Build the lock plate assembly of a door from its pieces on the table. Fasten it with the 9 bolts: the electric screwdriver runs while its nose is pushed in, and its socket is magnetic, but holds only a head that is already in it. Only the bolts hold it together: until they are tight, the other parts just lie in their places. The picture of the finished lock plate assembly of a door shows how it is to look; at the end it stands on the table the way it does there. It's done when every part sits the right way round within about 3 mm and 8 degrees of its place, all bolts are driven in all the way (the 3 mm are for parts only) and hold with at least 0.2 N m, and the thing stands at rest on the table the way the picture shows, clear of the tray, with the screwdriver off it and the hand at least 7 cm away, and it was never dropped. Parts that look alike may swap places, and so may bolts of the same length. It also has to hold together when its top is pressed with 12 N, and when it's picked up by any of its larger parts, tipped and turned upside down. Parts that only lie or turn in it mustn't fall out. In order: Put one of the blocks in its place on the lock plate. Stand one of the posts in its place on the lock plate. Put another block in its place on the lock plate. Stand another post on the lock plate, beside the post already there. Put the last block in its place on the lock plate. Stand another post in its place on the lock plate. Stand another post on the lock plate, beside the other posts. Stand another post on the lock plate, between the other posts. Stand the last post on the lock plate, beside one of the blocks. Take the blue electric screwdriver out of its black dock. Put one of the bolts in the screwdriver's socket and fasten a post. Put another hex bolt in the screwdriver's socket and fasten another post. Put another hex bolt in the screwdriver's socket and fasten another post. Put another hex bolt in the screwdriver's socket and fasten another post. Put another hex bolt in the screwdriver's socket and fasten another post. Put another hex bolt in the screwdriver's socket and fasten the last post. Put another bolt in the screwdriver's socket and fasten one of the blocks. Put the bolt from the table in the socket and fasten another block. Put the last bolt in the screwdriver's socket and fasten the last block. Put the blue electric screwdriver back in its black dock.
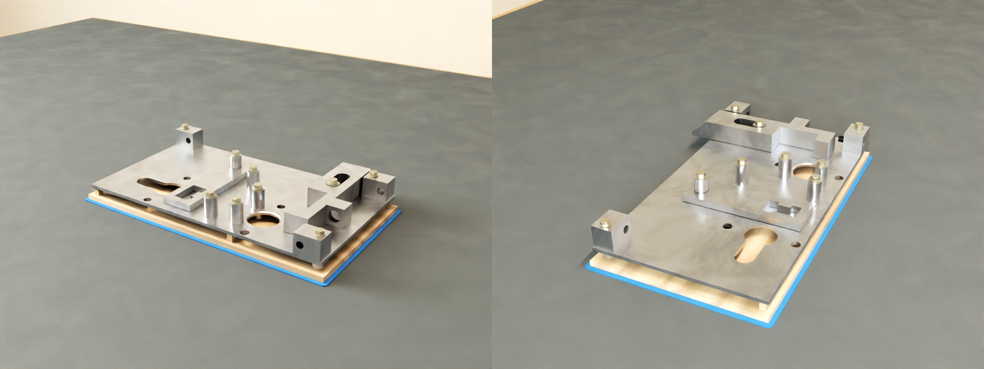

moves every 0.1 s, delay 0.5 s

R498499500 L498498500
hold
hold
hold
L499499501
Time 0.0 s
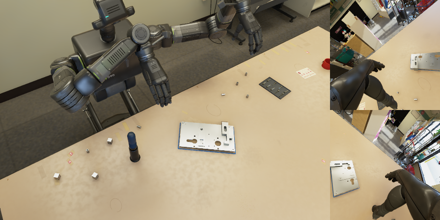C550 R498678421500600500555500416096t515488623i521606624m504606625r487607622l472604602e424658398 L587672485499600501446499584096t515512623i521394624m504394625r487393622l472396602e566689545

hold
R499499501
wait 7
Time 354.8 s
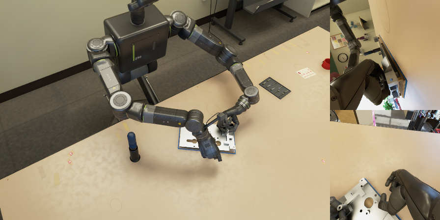C550 R560753402534586538531527409012t518528606i518566607m506544574r490540566l478539559e458705428 L575754427488541410599502488001t517466607i519444608m507457569r490459561l479460555e587729539

Lt500503501i499497500
Lt500505500i499493500m500500501r500500501l500500501
Lt500508500i499490499m500500502r500500502l500501502
Lt500505499m500499503r500501503l500501503
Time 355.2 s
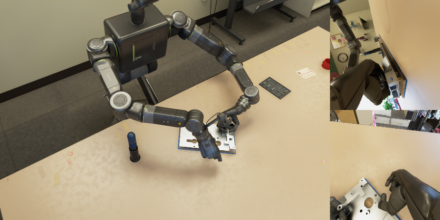C550 R560753402534586538531527409012t518528606i518566607m506544574r490540566l478539559e458705428 L575754427488542410599502488001t517467607i518444609m507457569r490459561l479460555e587729539

Lt500502499m500500504r500501503
Lr500500502l500500502
L499498501t500499500m500500502r500500502
L499497503
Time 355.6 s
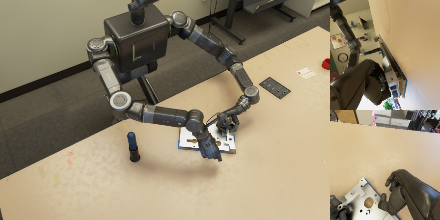C550 R560753402534586538531527409012t518528606i518566607m506544574r490540566l478539559e458705428 L575754427488541410599502488010t517472607i518437608m507457569r490459562l478460556e587729539

L499495505m500500501
L499492506
L498489507e505493506
L499487509
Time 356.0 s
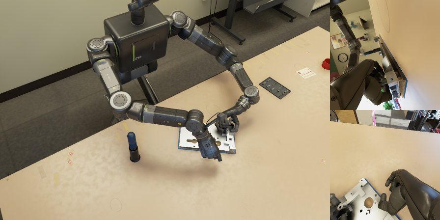C550 R560753402534586538531527409012t518528606i518566607m506544574r490540566l478539559e458705428 L575754427488541410599502488014t517474606i517433608m507457573r490459565l478461559e587729539

L499489507
L499494504
hold
hold
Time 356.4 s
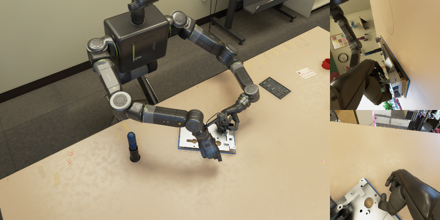C550 R560753402534586538531527409012t518528606i518566607m506544574r490540566l478539559e458705428 L575751429488541410599502488014t517474606i517432608m507457574r490460566l478461559e588728542

hold
hold
hold
hold
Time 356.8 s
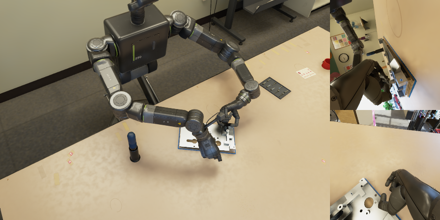C550 R560753402534586538531527409012t518528606i518566607m506544574r490540566l478539559e458705428 L575749431488541410599502488014t517474606i517432608m507457574r490460566l478461559e589726544

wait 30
L500493502501498500500
L501484506502495500500
L501475510503492499500
L502470513505490499500
L502465514506487500500
L502463515507485501500e512470521
L502464516508483501500
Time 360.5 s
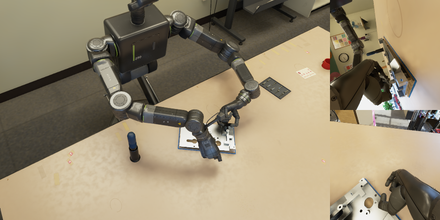C550 R560753402534586538531527409012t518528606i518566607m506544574r490540566l478539559e458705428 L576747432490542410599502490014t517474606i517432608m507457574r490460566l478461559e590725546

L502468516508483501500
L501474515508483502500
L501477514508483502500
L502480513508483503500
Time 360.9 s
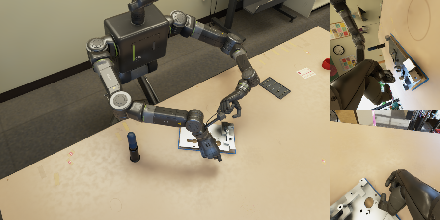C550 R560753403534586538531527409012t518528606i518566607m506544574r490540566l478539559e458705428 L578735437505549413600502506014t517474606i517432608m507457574r490460566l478461559e595715555

L502481513508483504500
R501494504499498500500 L501483512508483504500
R504488510498494501500 L500484512507483504500
R509482517496490503500 L501486511507482505500
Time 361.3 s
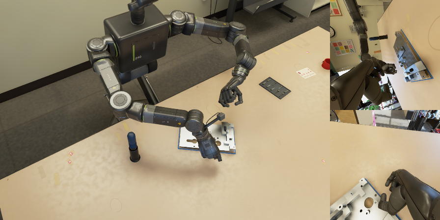C550 R560753403534586538531527409012t518528606i518566607m506544574r490540566l478539559e458705428 L580723444524559423595501531014t517474606i517432608m507457574r490460566l478461559e598703562

R513479522494487504500 L502487512507482505500
R514480522493484504500 L502489511506483505500e500488498
R512484521493483504500 L501490511505483506500
R510487518492483504500 L501490511505482506500
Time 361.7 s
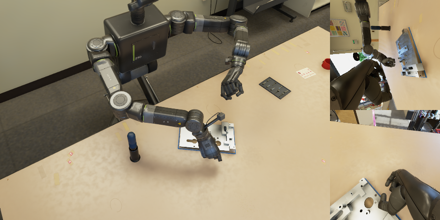C550 R561752403533586538533527410012t518528606i518566607m506544574r490540566l478539559e459704428 L581716450538568438585501553014t517474606i517432608m507457574r490460566l478461559e599697564

R510491517492483503500 L501491510505483506500
R510492515491483502500 L501492509505483507500
R509493514491483502500 L501493510505483507500
R507496513491483502500 L501493511504483507500
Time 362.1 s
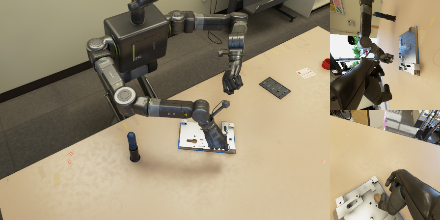C550 R566745412521591536550522416012t518528606i518566607m506544574r490540566l478539559e465699431 L583712455547576456568501573014t517474606i517432608m507457574r490460566l478461559e599692564

R507498513491483501500 L501493511503483507500
R506499512491483501500e507497504 L502494510503483507500
R506500512491483500500 L502495509503483507500e500494497
R506502511491484499500 L502496510502483508500
